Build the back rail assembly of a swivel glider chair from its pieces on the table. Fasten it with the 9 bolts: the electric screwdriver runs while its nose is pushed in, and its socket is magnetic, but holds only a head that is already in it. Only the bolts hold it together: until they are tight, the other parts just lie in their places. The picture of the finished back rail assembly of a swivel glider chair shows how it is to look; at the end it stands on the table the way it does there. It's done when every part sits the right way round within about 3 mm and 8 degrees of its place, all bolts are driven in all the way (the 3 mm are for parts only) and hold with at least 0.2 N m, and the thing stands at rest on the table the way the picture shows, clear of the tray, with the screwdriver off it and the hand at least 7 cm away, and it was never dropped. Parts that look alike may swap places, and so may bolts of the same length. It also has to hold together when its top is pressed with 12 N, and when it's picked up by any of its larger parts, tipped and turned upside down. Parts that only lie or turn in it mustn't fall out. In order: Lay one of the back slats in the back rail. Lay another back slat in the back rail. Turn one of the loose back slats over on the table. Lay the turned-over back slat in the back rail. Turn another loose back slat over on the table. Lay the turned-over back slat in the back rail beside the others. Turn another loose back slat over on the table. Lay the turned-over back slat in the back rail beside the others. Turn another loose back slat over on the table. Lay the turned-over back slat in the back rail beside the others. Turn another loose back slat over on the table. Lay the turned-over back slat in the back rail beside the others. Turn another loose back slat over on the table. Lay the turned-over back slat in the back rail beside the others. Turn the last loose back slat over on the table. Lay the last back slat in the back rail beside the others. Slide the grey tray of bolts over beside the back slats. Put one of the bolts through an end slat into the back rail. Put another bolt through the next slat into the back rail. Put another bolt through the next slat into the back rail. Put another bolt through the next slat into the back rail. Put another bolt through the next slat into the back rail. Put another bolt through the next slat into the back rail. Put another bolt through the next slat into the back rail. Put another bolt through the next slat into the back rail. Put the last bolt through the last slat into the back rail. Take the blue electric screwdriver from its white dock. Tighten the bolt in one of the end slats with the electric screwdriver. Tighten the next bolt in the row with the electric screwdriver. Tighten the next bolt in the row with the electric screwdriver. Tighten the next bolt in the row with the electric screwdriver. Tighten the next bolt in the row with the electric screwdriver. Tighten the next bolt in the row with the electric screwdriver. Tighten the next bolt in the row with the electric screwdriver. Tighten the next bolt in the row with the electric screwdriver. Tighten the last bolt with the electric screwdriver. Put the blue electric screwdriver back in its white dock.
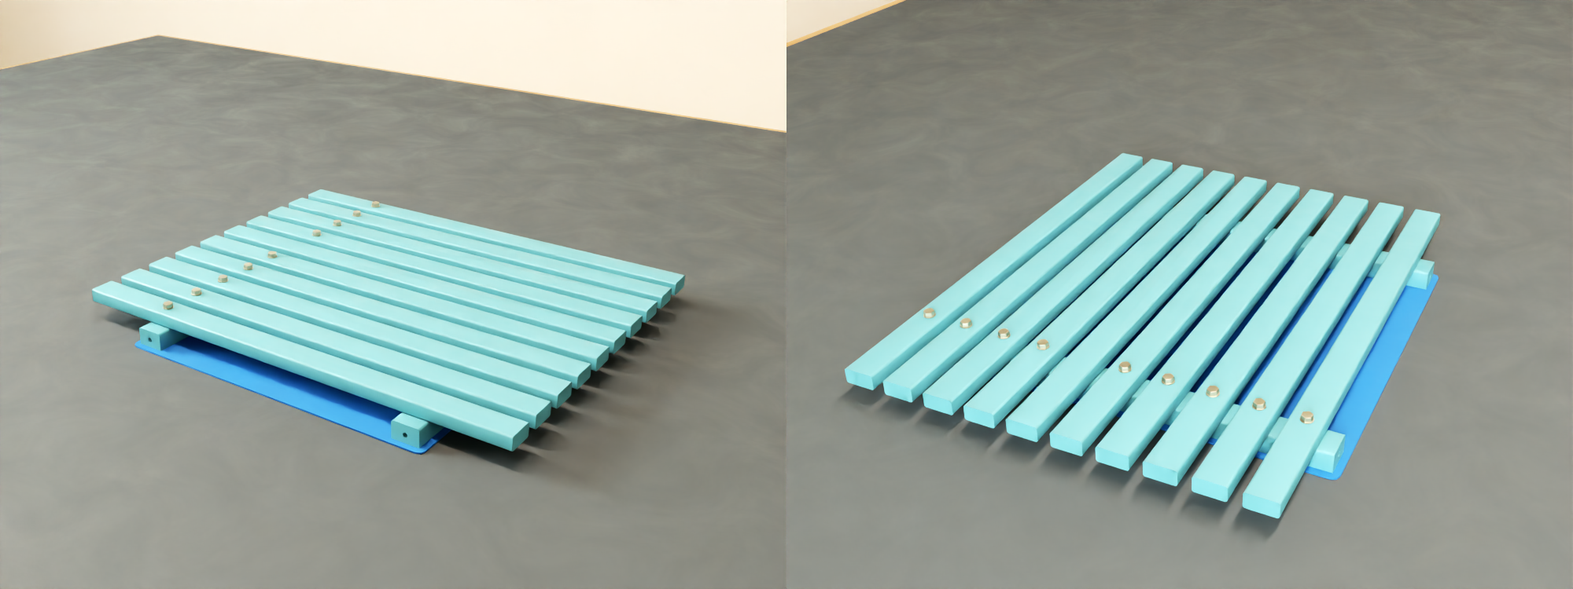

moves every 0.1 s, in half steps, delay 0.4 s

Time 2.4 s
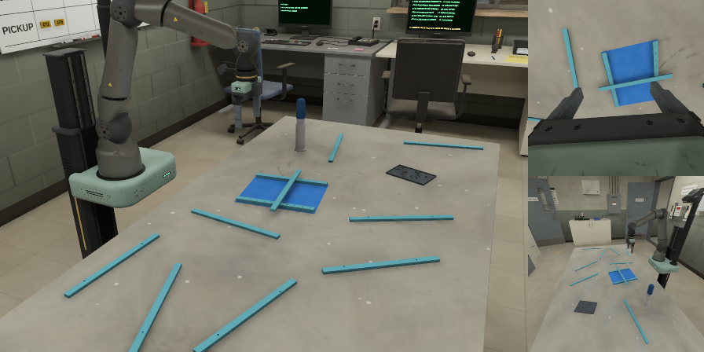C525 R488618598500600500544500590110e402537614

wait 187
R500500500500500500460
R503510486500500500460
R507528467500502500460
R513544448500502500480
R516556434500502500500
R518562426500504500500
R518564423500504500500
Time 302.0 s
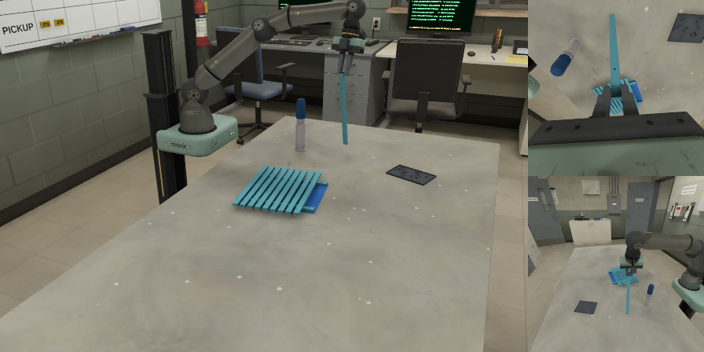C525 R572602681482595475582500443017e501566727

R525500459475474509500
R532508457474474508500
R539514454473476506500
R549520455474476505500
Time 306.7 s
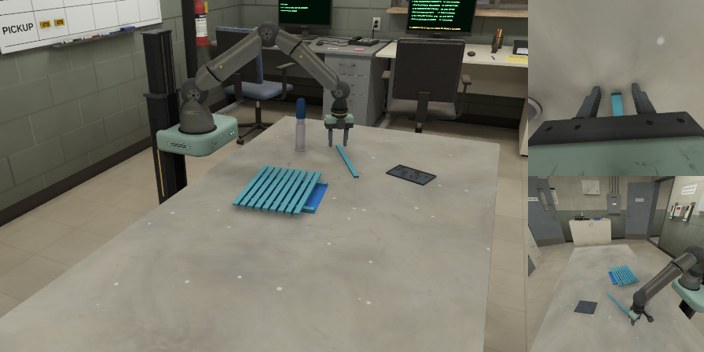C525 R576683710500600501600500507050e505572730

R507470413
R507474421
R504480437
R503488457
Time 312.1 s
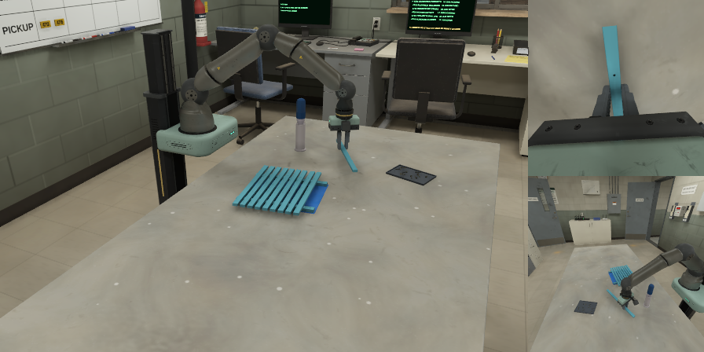C525 R577675682501600500600499504017e505572716

R469500407500520500500
R469502407500520500500
R469506407500520500500
R469506410499518498500
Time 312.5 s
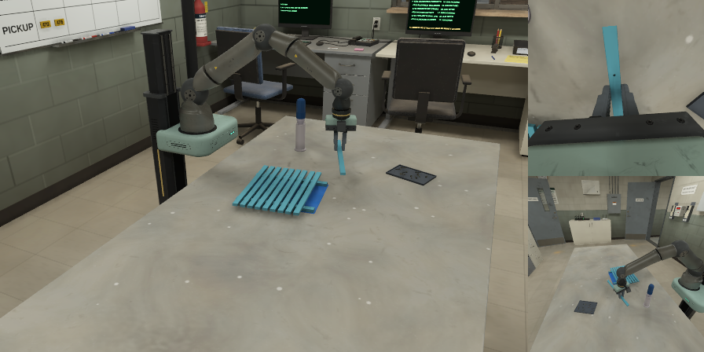C525 R570670663500600501599500489017e502572708

R471510413499518498500
R476512425500518500500
R482512440498514501500
R488506460498508501500
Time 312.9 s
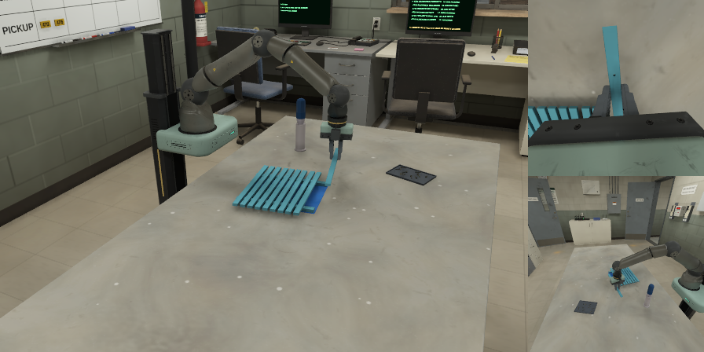C525 R563670642500600502596500474017e501576697

R493502483
hold
R501500502
hold
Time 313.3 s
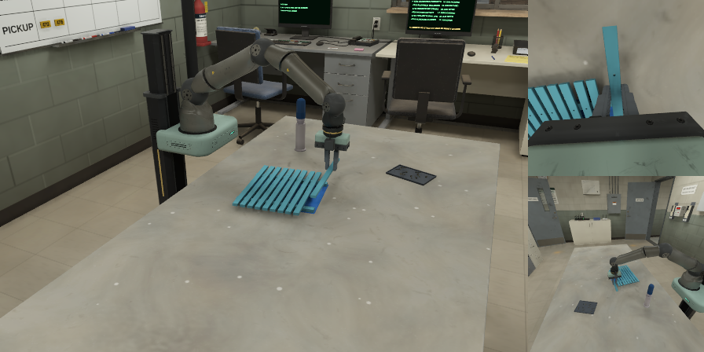C525 R558673625501600501592500462017e501582688

hold
B500499500
B500490500
B500476500
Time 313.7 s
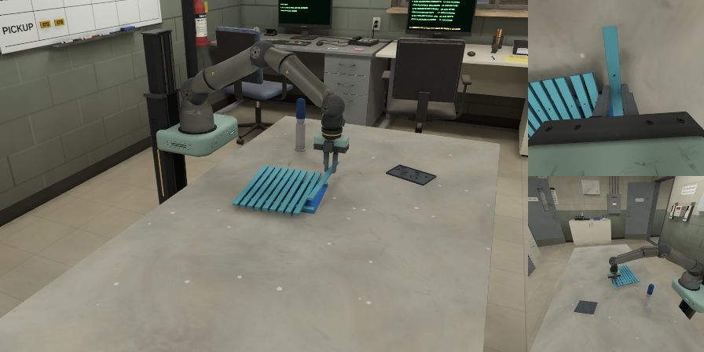C525 R557673623501600501592500460017e500583686

B500466500
B500465500
B500475500
hold
hold
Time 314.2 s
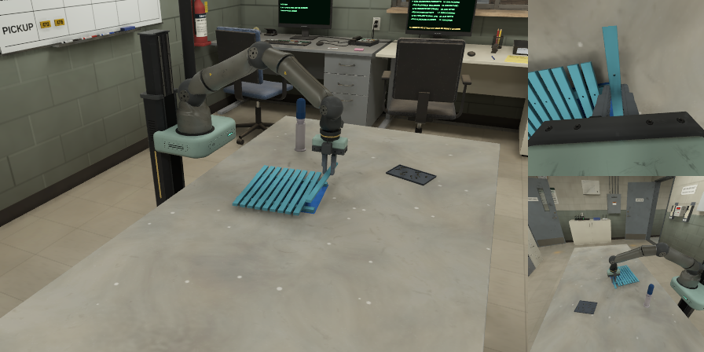C525 R554673617500600501592500460017e498583682

hold
hold
hold
hold
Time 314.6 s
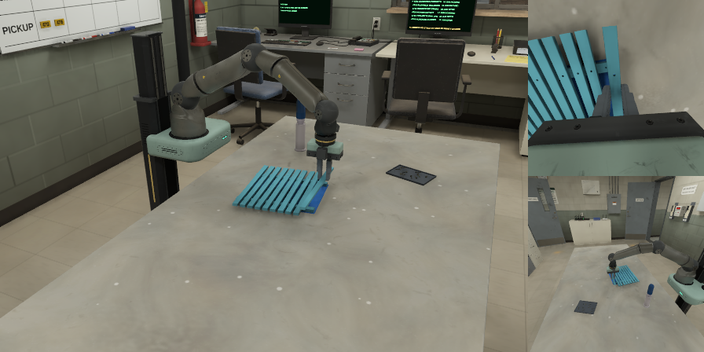C525 R550673609501600501592500460017e493583672

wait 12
R500504500
R500518500
R498528501
R498526501
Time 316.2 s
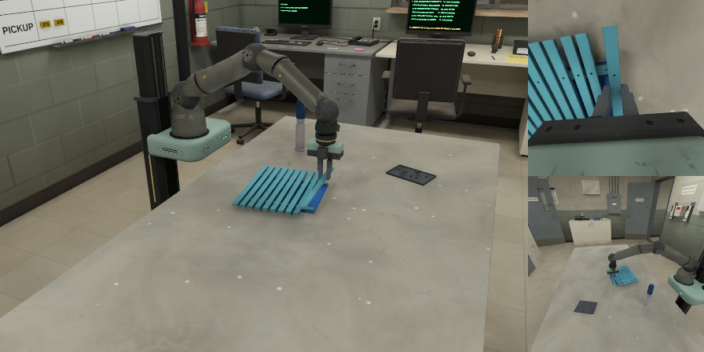C525 R550673609501600501592500460017e494583673

R499520498
R499516498
R500510500
hold
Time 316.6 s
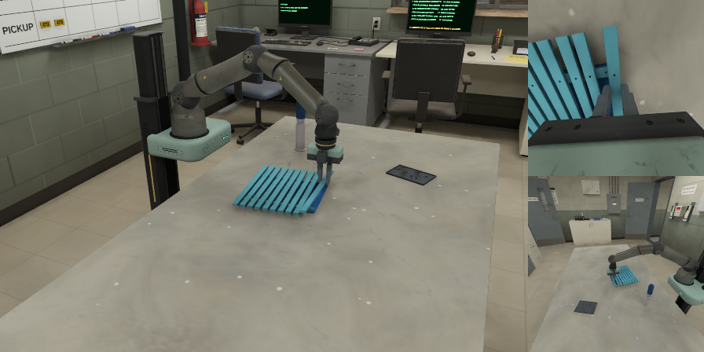C525 R550677609500600501592500460017e494585672

hold
hold
hold
hold
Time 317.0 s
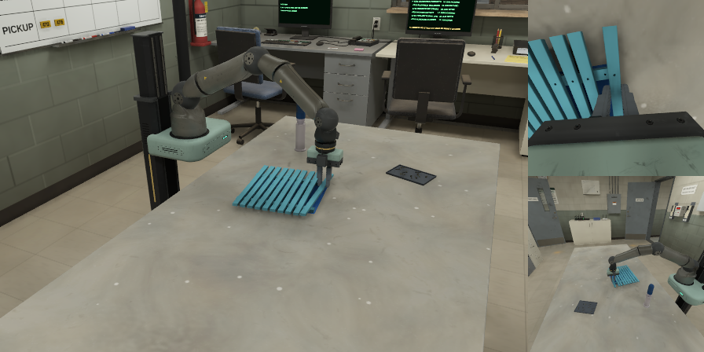C525 R550680609501600501592500460017e495586672

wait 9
R500504500500500500514
R500504500500500500508
hold
hold
R500496500
R500484500
R496474501501500502500
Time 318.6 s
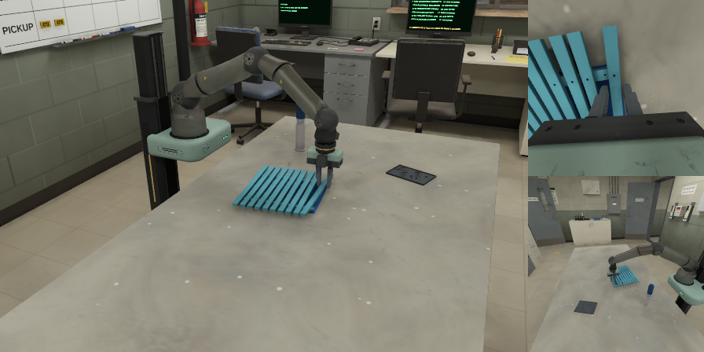C525 R550680609500600501592500460025e495586672

R486478504505496511500
R480488506508492519540
R488494503504494514540
R497498502502498506540
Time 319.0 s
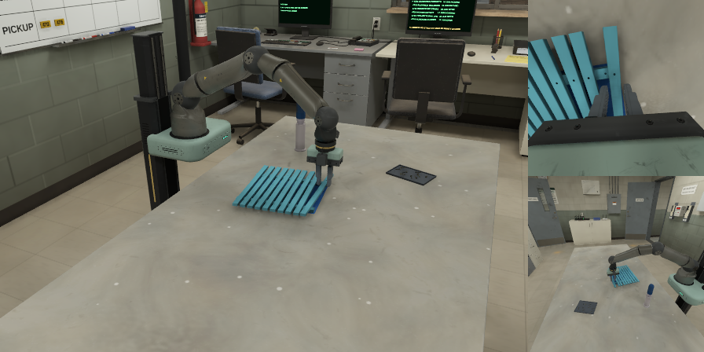C525 R550678609500600501592500460025e495585672

R500500500501500502518
hold
R500500500
R497500502501500502500
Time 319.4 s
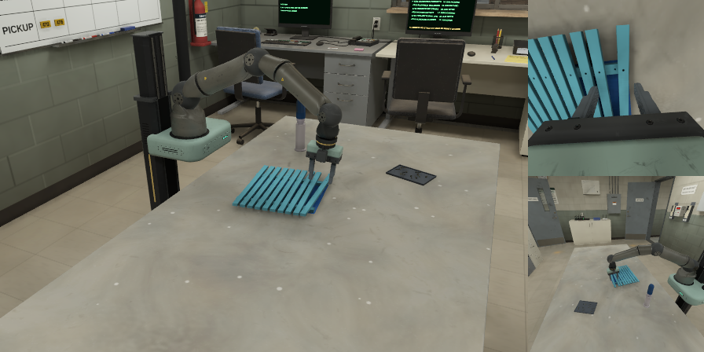C525 R547675610491599504593510464067e495587672

R487504506503496512500
R478508507505492518500
R486512504503494512500
R496512501
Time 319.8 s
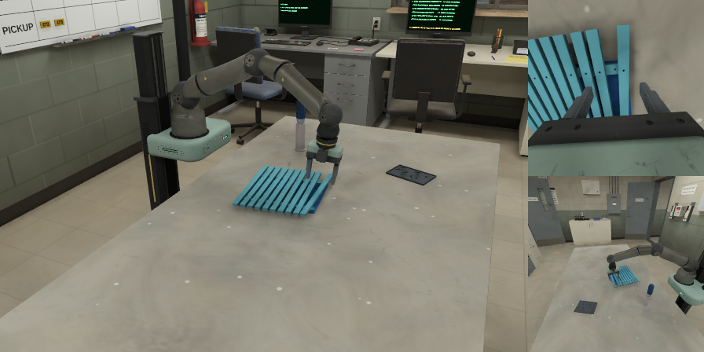C525 R547675610490599505593511464076e495587671

R500510500501500502500
hold
hold
hold
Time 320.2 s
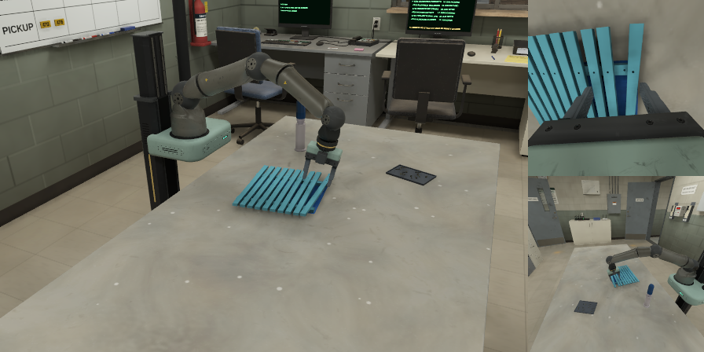C525 R544677611481598507593520468076e497591671

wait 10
R500500500500500500487
hold
hold
hold
R500500500500500500492
